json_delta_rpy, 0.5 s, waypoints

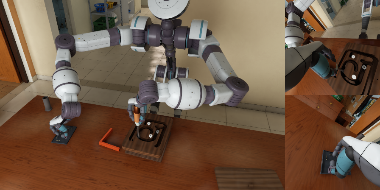R 728 -499 24, 0 0 -100, -23 -97 0, 8, tips 24 38 133, 26 79 135, 9 54 93. L 669 -43 201, 7 0 -100, 61 79 4, 24, tips 21 -33 153, 35 -77 154, 8 -78 153. Base. Camera 1540 242 971, -79 -23 -56, -27 96 -2

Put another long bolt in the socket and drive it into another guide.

{"right": {"position": {"x": 19.9, "y": -6.3, "z": -17.9}, "rotation": {"roll": 0.0, "pitch": -0.1, "yaw": 0.5}, "thumb": {"thumb_x": 0.1, "thumb_y": 0.1, "thumb_z": 0.0}, "index": {"index_x": 0.0, "index_y": 0.0, "index_z": -0.1}, "middle": {"middle_x": 0.0, "middle_y": 0.2, "middle_z": -0.1}}, "left": {"position": {"x": -4.8, "y": -5.8, "z": 57.0}, "rotation": {"roll": -0.1, "pitch": 0.1, "yaw": 0.7}, "grip": 0.07, "thumb": {"thumb_x": 0.9, "thumb_y": -26.1, "thumb_z": -8.0}, "index": {"index_x": -2.8, "index_y": 12.4, "index_z": -4.6}, "middle": {"middle_x": 0.0, "middle_y": 14.1, "middle_z": -6.0}}, "base": {"forward": 0.1, "left": 0.0, "turn_left": 0.0}}
